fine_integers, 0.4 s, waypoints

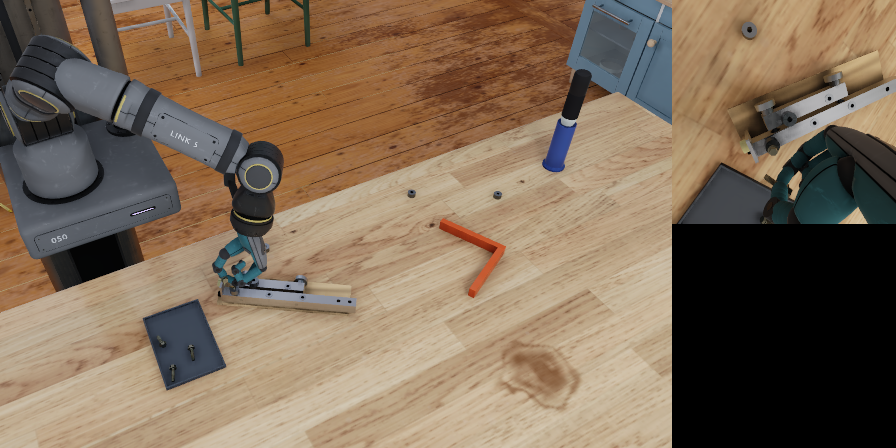R 457 170 77, -8 -80 -60, 32 55 -77, 0, tips 15 33 90, 16 45 92, 6 38 52. Base. Camera 1115 5 846, -62 36 -70, 49 87 1
45739,17031,7742,4936,26986,-13662,0,1519,3290,9001,1584,4504,9151,562,3755,5247,0,0,0

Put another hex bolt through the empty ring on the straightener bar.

45193,19414,8136,10758,23123,-13404,0,1546,3616,8804,1667,4101,8874,562,3711,5283,0,-2,0
